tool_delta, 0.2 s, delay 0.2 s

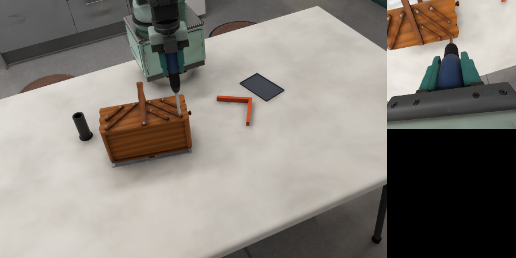R -101 584 824, 0 100 0, 98 0 17, 34. Camera 920, -5 70 71, 100 8 0

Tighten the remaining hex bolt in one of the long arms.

R500500501500500500467
